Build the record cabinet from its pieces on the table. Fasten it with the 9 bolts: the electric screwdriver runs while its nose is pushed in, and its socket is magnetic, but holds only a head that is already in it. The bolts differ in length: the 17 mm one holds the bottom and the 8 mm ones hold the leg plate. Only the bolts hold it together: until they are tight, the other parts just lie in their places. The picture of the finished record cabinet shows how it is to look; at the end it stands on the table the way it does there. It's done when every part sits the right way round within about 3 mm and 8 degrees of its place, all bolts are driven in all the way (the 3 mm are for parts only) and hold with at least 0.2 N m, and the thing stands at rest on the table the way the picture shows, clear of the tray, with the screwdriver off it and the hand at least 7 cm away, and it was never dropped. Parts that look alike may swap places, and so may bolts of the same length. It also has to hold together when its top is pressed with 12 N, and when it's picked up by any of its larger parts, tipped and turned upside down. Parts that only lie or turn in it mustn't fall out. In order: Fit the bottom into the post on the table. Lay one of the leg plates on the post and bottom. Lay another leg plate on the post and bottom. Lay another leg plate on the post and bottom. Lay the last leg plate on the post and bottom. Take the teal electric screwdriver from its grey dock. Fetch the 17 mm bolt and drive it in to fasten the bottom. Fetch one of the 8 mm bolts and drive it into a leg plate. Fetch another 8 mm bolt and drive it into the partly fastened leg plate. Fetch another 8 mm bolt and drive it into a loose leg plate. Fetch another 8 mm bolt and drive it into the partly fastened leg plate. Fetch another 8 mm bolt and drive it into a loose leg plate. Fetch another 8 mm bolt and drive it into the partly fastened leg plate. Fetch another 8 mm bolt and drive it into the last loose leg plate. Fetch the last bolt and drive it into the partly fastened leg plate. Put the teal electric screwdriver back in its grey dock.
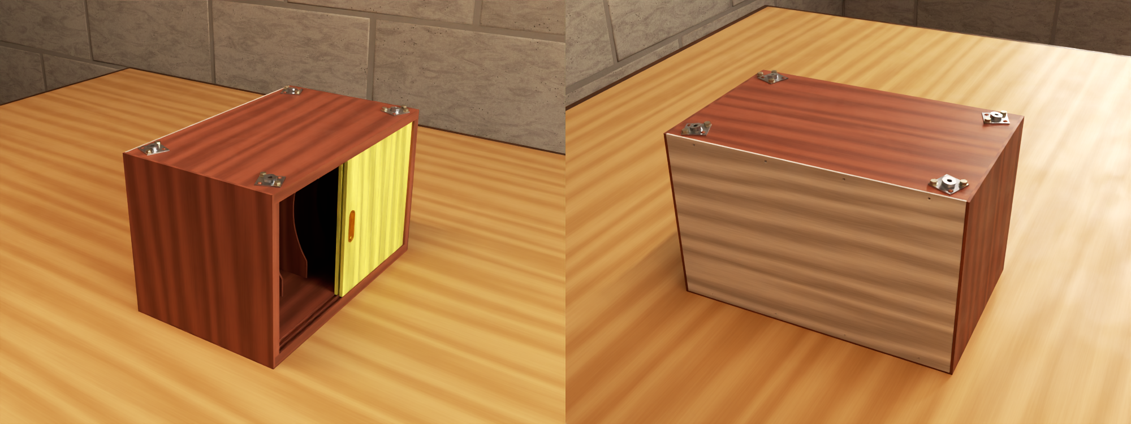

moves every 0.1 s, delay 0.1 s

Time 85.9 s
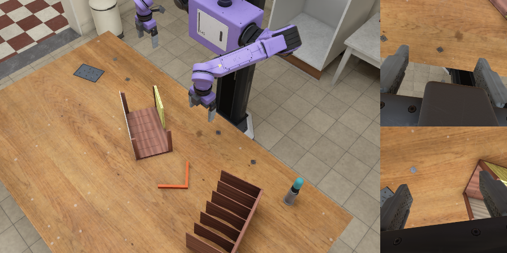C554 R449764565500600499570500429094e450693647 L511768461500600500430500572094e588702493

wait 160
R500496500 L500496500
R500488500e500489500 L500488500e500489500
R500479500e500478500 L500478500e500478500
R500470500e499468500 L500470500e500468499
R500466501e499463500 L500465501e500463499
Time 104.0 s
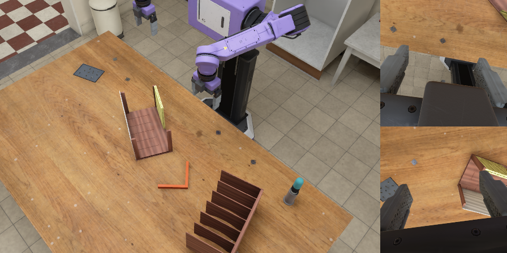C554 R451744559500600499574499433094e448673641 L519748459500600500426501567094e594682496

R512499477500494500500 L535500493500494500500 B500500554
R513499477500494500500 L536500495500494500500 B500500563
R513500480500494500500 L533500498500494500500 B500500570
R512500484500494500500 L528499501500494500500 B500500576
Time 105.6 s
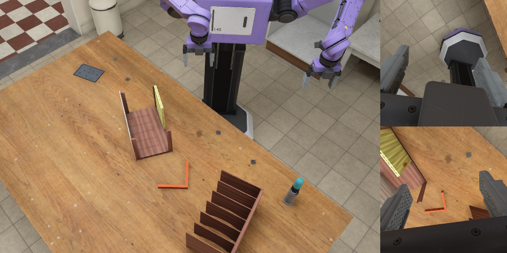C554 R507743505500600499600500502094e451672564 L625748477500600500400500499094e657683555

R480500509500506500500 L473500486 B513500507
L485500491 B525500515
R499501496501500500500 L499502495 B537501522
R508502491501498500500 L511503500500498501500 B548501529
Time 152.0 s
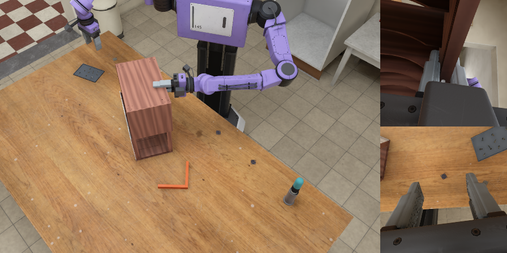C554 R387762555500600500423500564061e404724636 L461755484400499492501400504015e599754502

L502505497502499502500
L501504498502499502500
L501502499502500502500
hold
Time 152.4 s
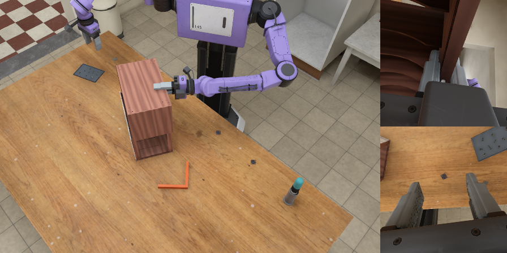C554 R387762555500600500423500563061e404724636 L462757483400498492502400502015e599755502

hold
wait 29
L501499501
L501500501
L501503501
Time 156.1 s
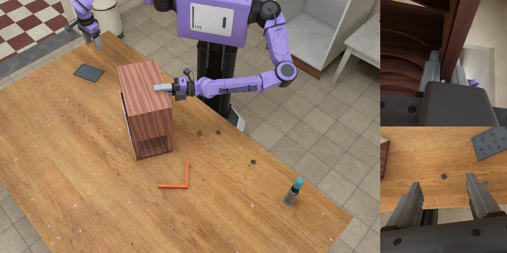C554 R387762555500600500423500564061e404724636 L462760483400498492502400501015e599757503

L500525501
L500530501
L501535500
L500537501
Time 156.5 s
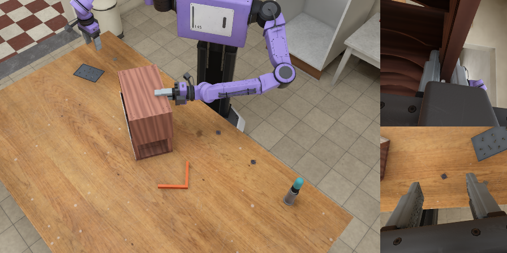C554 R387762555500600500423500564061e404724636 L462767483400498492502400501015e599760504

L500539501
L500537501
L500535501
L499530500
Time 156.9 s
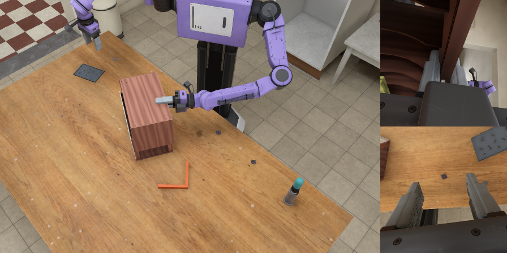C554 R387762555500600500423500563061e404724636 L462781483400498492502400501015e596767507

L499526500
L499521500500500502500
L499517500e494506503
L500514501
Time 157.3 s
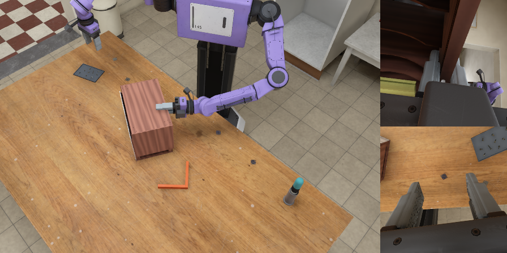C554 R387762555500600500423500564061e404724636 L461790482400497492503400501015e594770509

L500510501
L500508501
L500505501
L500504501
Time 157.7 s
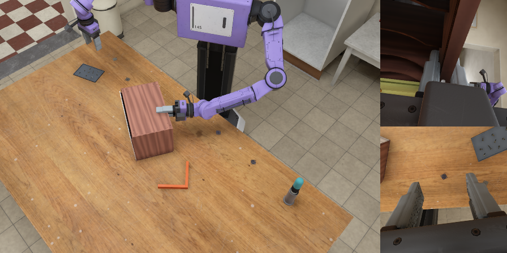C554 R387762555500600500423500564061e404724636 L461794482400497492503400501015e593770509

L500503501
hold
L500501501
hold
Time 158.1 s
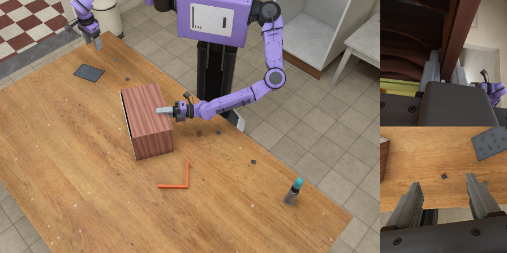C554 R387762555500600500423500563061e404724636 L461795482400497492503400501015e592771509

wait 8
L500502500
L500503501
L500504501
L500505501
L500500500500500500500
hold
hold
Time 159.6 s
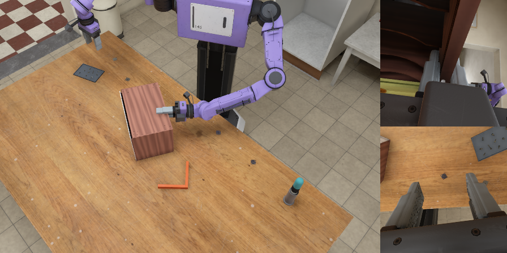C554 R387762555500600500423500564061e404725636 L461795482400498492502400501015e592771509

L500500500500500501500
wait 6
L500499501500500502500
L500498501
L499496500
L498495500
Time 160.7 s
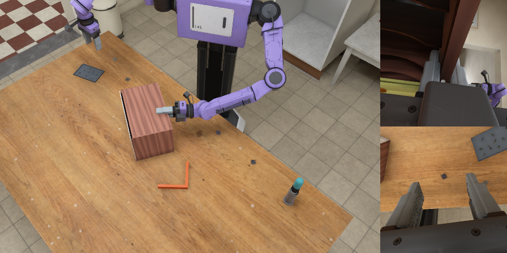C554 R387762555500600500423500564061e404724636 L461795482400498492502400501015e593770509

L497494500
L495494499
L495496499
L495498499
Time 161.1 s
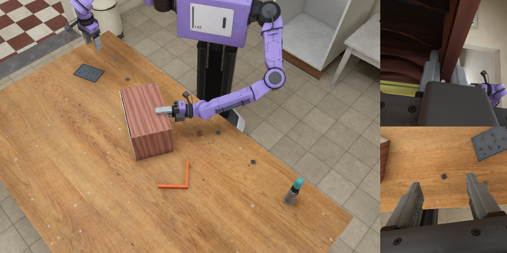C554 R387762555500600500423500564061e404724636 L460795482400498492502400501015e591770509

L496499500500499502500
L497500500
L498501500
L498501500
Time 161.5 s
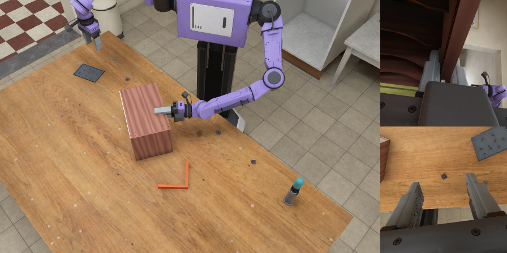C554 R387762555500600500423500563061e404724636 L459795482400498492502400500015e591770509

L498500500500500502500
L498499500500500501500
L498500500
hold
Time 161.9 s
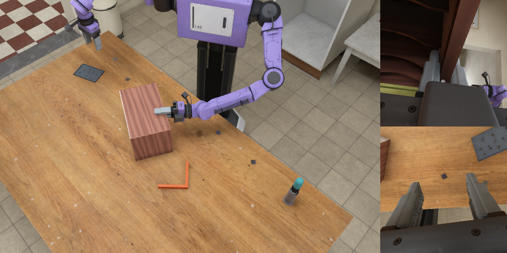C554 R387762555500600500423500563061e404724636 L459796482400499492501400501015e590770509

L498502501
L498502501
hold
L498502501
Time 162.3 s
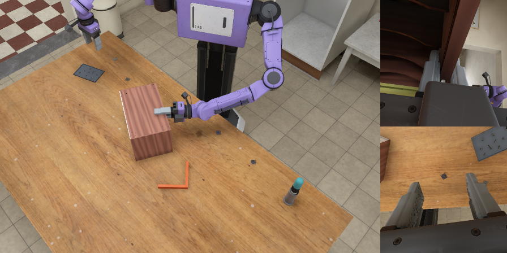C554 R388762555500600500423500563061e404724636 L459796482400499492501400500015e590770509

hold
hold
hold
hold
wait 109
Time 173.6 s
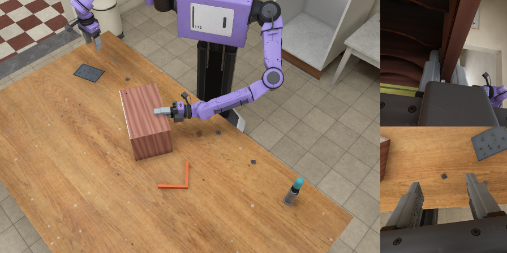C554 R388762555500600500423500564061e404724636 L459796482400499492501400500015e590770509

L499502501500500502523
hold
hold
hold
hold
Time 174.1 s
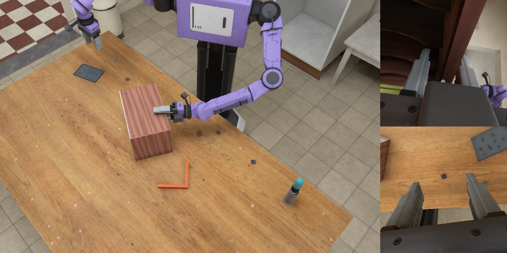C554 R387762555500600500423500564061e404725636 L458796482400498492502400500038e589771509

L504500500
L508500500
L516499500
L525499501
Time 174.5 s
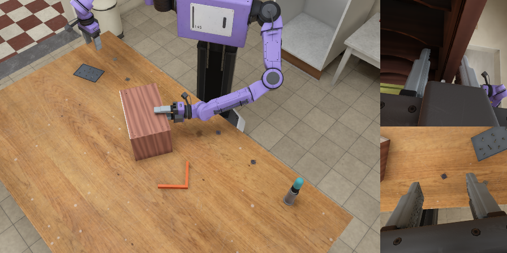C554 R387762555500600500423500564061e404724636 L459796482400497492503400500038e590771509

L532498502
L536498503
L533494502500500500500
L528490502
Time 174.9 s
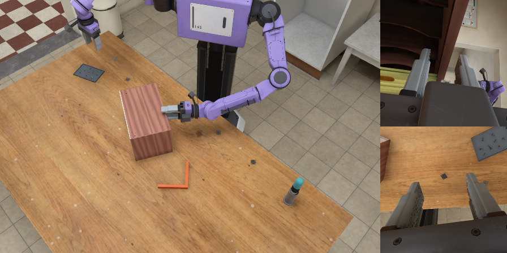C554 R387762555500600500423500564061e404724636 L468796482400497491503400501038e599770510

L523484501496500500500
L520479500489500499500
L526480498477500498500
L536485496464500497528
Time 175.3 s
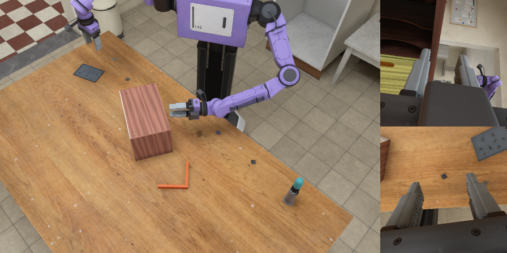C554 R387762555500600500423500564061e404724636 L477792483400498491502400504038e608768511

L549493493456500496500
L558501490452500496500
L563508488453501493500
L564513486457503489500
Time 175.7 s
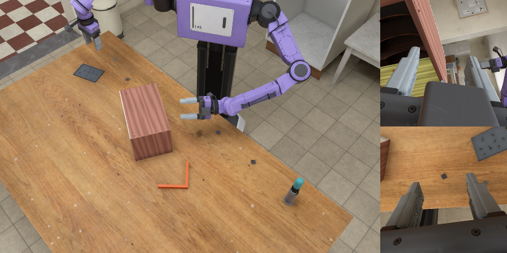C554 R387762555500600500423500564061e404724636 L493789481400499492497415552066e624762516

L564517484461505482500
L563521482465506474500
L563525479467508468500
L563527476469510463500
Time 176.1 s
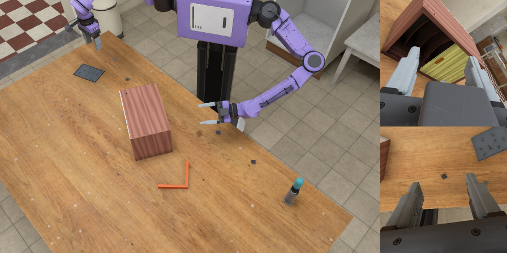C554 R387762555500600500423500564061e404724636 L514794476402517494486448584066e635749518

L563528473472512461500
L564528469476513460500
L564530466484512460500
L564531465491510459500
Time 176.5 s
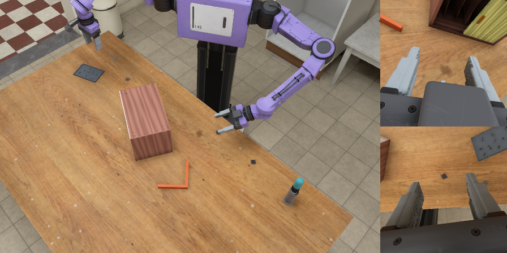C554 R387762555500600500423500564061e404724636 L534803468416554495484483597066e637733517

L564532464497506458500
L563531462500503457500
L560530462502500456500e456469472
L555528464503500455500
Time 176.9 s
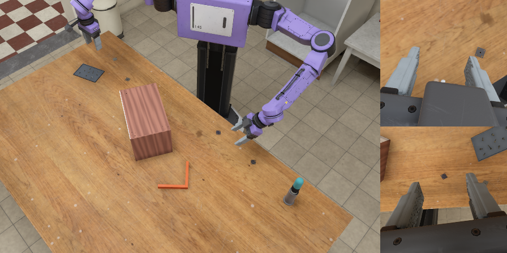C554 R387762555500600500423500564061e404724636 L554814457447585498486494599066e628721510

L547525468502499458500
L539522473502499464500
L528517480501499473500
L519514486501500483500
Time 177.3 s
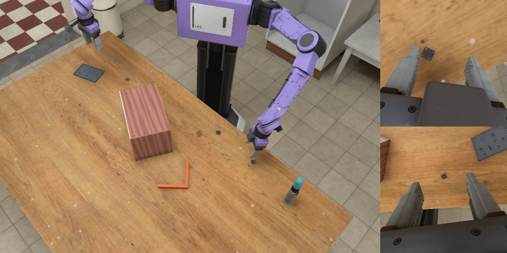C554 R387762555500600500423500563061e404724636 L569822447488599501484497599066e612718502

L511509492500500490500
hold
hold
hold
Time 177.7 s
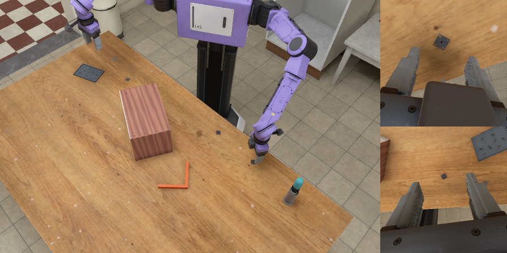C554 R387762555500600500423500563061e404724636 L573825445499600502484498599066e608719500

hold
hold
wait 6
L500500500500500500497
L501503500500502500500
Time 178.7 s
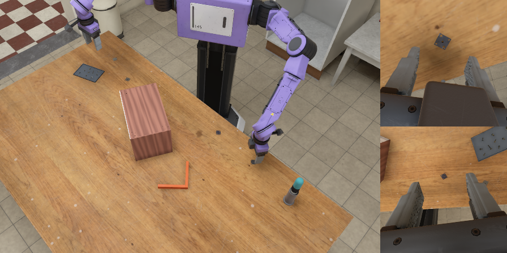C554 R387762555500600500423500564061e404724636 L573825445500600501484499599066e607719500

L502507499500506500497
L505515498499513500500
L508523498499521500497
L509528498499523500500
